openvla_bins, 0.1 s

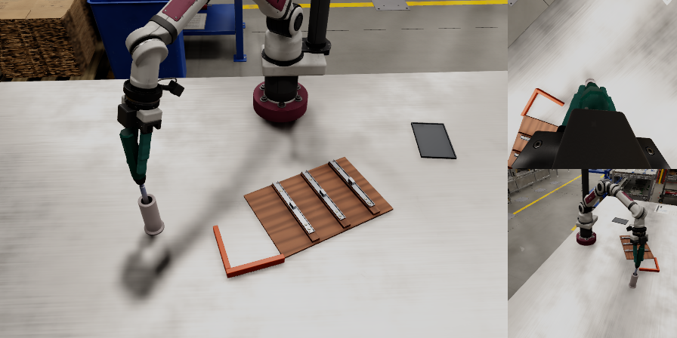R -239 -12 869, -22 81 54, -69 -52 51, 27. Camera 1591, 0 -70 -72

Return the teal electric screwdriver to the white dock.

128 134 135 128 128 128 0
